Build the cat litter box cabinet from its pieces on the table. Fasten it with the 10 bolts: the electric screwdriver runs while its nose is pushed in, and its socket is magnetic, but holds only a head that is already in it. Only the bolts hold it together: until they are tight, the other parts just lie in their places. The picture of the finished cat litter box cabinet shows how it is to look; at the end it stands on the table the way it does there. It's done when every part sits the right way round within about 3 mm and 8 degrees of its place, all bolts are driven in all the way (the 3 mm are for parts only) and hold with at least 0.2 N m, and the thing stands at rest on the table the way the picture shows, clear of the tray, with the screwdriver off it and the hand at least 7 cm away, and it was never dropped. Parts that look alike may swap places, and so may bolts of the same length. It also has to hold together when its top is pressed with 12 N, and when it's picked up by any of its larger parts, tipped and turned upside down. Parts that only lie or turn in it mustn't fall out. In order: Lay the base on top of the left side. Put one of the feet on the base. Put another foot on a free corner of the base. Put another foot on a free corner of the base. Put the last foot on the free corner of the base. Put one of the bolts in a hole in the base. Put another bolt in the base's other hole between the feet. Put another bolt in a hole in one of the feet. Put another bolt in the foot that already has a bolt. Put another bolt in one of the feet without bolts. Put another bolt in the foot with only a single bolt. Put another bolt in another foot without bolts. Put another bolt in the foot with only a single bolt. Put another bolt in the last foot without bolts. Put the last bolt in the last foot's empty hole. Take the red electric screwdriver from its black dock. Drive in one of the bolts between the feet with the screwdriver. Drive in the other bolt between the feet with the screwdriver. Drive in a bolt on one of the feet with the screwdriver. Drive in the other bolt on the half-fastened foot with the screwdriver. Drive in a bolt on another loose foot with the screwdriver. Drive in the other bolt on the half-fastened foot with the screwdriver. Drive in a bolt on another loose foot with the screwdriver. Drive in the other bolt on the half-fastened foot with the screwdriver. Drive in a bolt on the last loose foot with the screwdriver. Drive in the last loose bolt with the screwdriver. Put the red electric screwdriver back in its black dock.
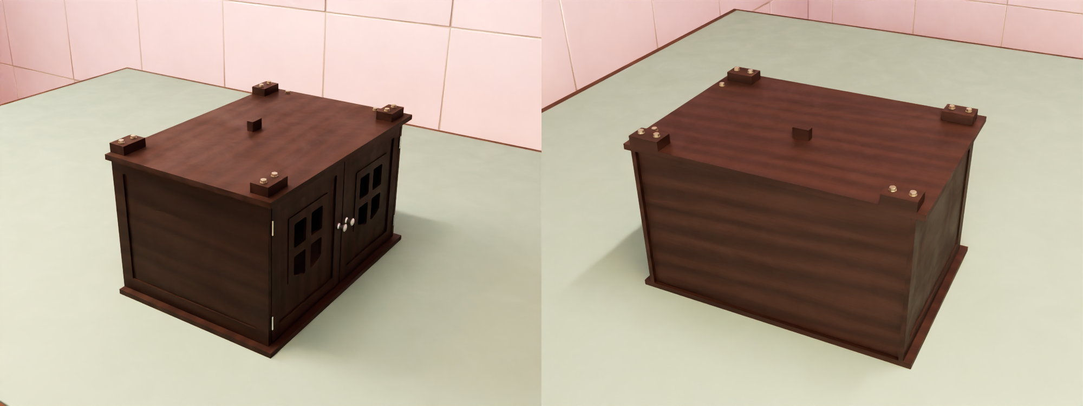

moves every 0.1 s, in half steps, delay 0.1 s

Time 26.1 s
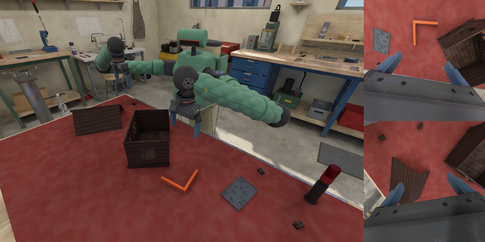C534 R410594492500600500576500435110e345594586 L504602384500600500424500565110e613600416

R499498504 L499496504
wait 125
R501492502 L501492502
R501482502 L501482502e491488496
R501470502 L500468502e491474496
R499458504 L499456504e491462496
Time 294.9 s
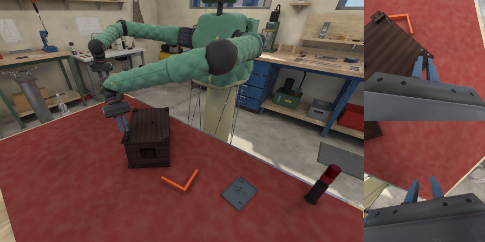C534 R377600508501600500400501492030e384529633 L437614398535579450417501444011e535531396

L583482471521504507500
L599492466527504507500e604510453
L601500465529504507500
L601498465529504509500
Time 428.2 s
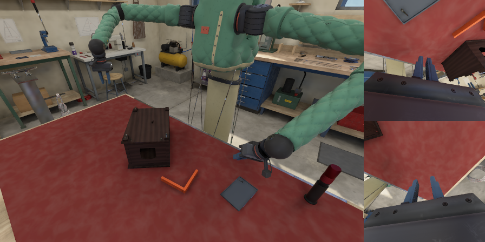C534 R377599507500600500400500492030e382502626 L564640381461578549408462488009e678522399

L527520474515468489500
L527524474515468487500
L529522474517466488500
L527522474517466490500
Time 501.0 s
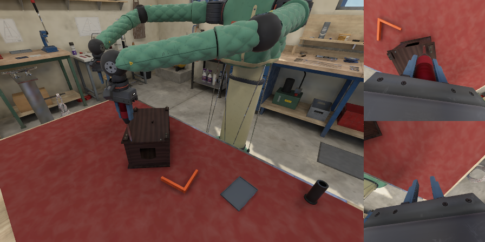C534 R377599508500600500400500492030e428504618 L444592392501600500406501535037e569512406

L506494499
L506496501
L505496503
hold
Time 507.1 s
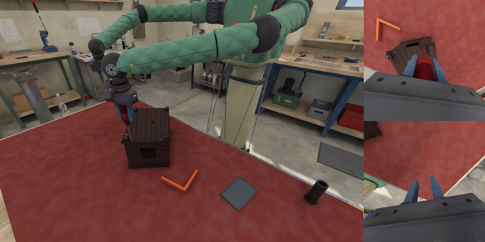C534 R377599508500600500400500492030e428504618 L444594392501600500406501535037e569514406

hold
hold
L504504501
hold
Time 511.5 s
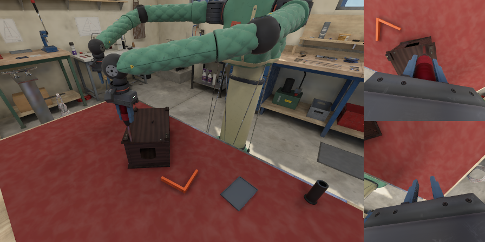C534 R377599508500600500400500492030e428504618 L444595392501600500406501535037e569515406

hold
hold
hold
hold
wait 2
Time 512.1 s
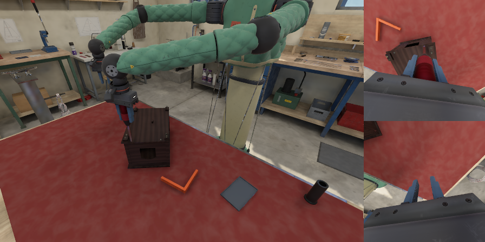C534 R377599508500600500400500492030e428504618 L444595392501600500406501535037e569515406

hold
hold
hold
hold
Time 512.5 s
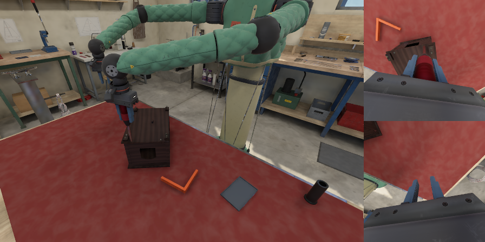C534 R377599508500600500400500492030e428504618 L444595392501600500406501535037e569515406

hold
hold
hold
hold
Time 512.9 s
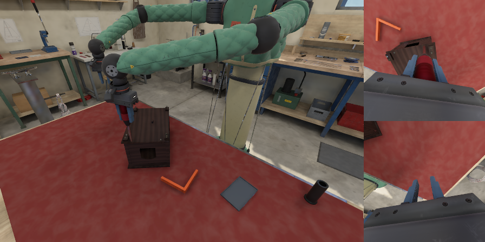C534 R377599508500600500400500492030e428504618 L444595392501600500406501535037e569515406

hold
hold
hold
hold
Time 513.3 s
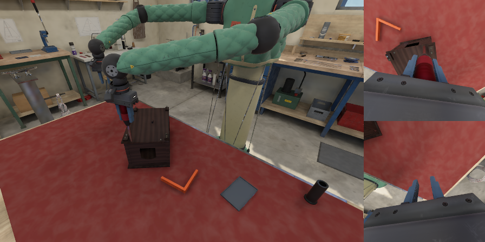C534 R377599508500600500400500492030e428504618 L444595392501600500406501535037e569515406

hold
hold
hold
hold
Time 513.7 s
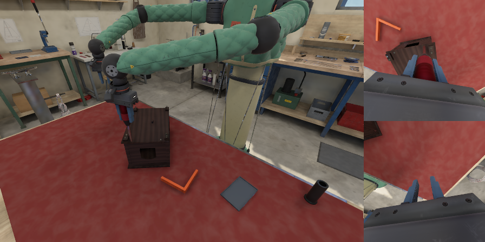C534 R377599508500600500400500492030e428504618 L444595392501600500406501535037e569515406

hold
hold
hold
hold
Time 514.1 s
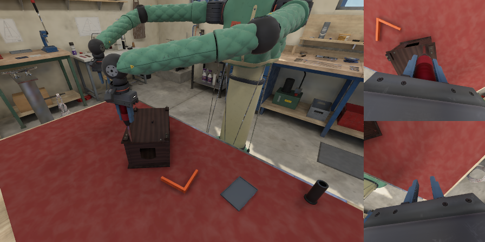C534 R377599508500600500400500492030e428504618 L444595392501600500406501535037e569515406

hold
hold
hold
hold
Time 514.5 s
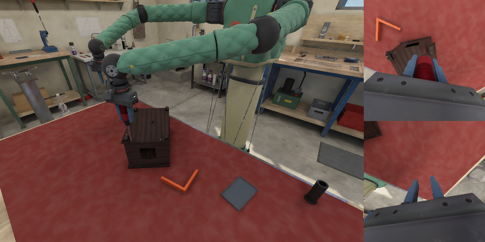C534 R377599508500600500400500492030e428504618 L444595392501600500406501535037e569515406

hold
L504502501
L504494501
L504484501
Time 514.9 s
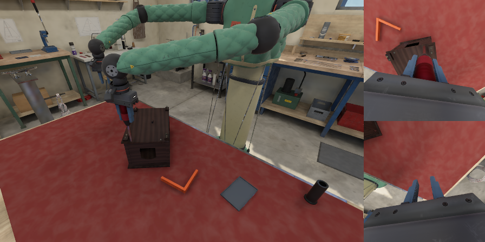C534 R377599508500600500400500492030e428504618 L444595392501600500406501535037e569515406

L504470501
L500454500
L490452498
L481466495
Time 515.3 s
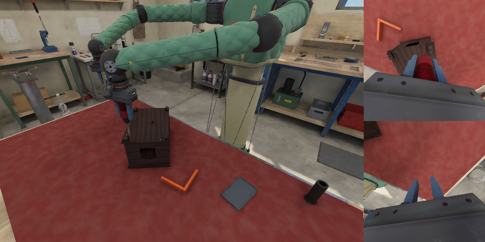C534 R376600507500600500400500492030e428504618 L443590392500600500406500535037e570512405

L472482495
L472492495
L486498497
L499496498
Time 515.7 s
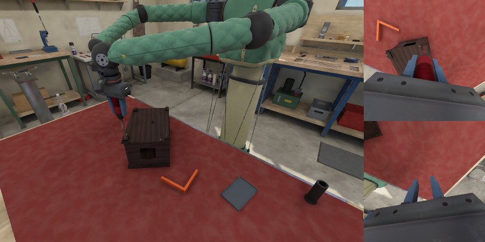C534 R377599508500600500400500492030e428504618 L438587391501600500406500535037e563512410

hold
hold
hold
hold
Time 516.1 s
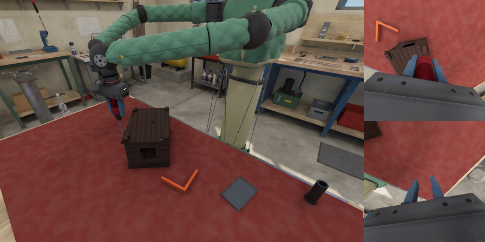C534 R377599507500600500400500492030e428504618 L437587390500600500406500535037e563512411

hold
hold
hold
hold
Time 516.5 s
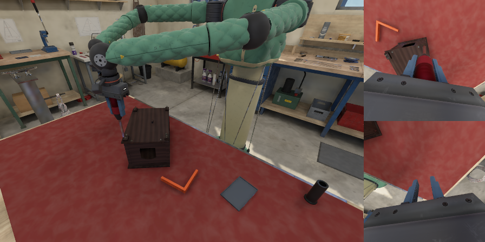C534 R376600508500600500400500492030e428504618 L437587390500600500406500535037e563512411

hold
hold
hold
hold
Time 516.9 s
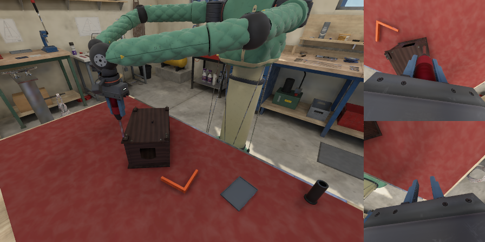C534 R377599508500600500400500492030e428504618 L437587390500600500406500535037e563512411

hold
L505496503
L506500510
L507504514
L508504510
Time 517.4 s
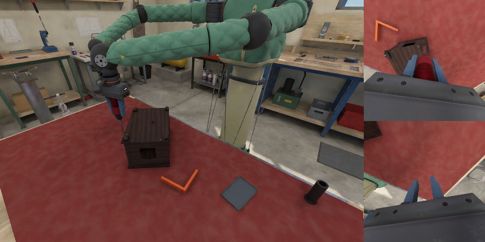C534 R377600508500600500400500492030e428504618 L437588392500600500406500535037e563512411

L507504506
L505502503
L504502501
hold
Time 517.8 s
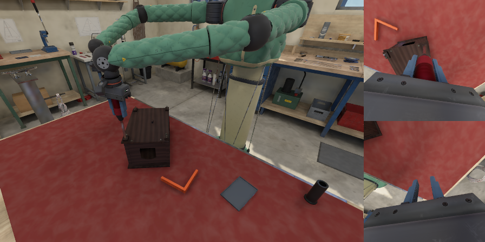C534 R377599508500600500400500492030e428504618 L437589393500600500406500535037e564513410

L506498501
L501498502
L500498500
hold
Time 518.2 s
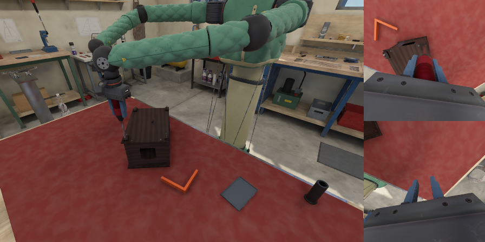C534 R377599508500600500400500492030e428504618 L437589393500600500406501535037e563513411

L502498499
L504498499e468508529
L506498499
hold
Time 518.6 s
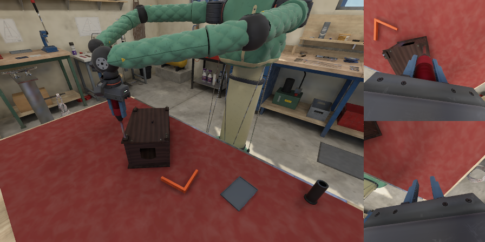C534 R377600508500600500400500492030e428504618 L437589392500600500406500535037e563513411

L508498502
L505498503
L503498505
L501498504
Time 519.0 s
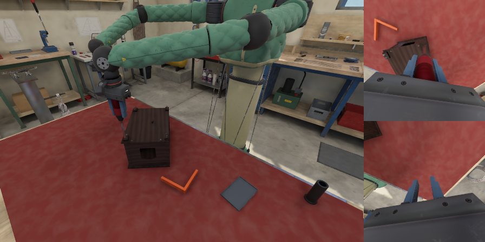C534 R377599508500600500400500492030e428504618 L437589392500600500406500535037e563512411

hold
L500498500
hold
L504500501
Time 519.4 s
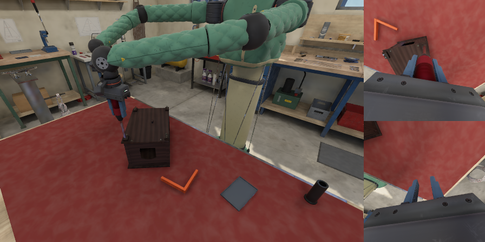C534 R377599508500600500400500492030e428504618 L437589392501600500406501535037e562513411

L506502501
hold
hold
hold
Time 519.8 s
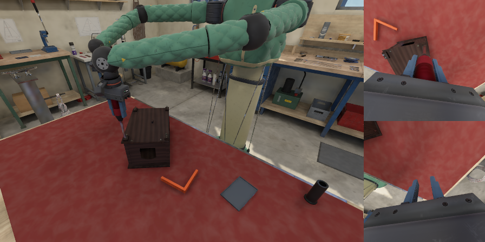C534 R377599508500600500400500492030e428504618 L437590392500600500406500535037e562513411

hold
hold
L506500501
L506502501
